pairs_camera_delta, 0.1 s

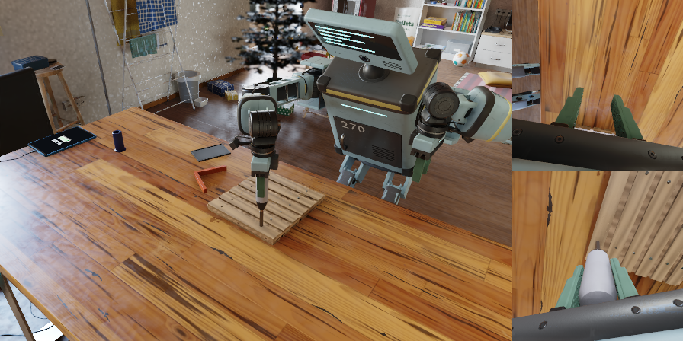R 17 53 1137, 0 85 52, 15 -52 84, 37. L 439 7 1040, -1 85 53, -63 41 -66, 41. Base. Camera 818, 1 -85 -53

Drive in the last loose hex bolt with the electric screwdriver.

R: position x=+0 y=+5 z=+3 rotation rx=+0.3 ry=+0.2 rz=-0.3 grip=-10 | L: position x=+0 y=+0 z=+0 rotation rx=-0.1 ry=+0.0 rz=-0.1 | base forward=+0 left=+0 turn_left=+0.0
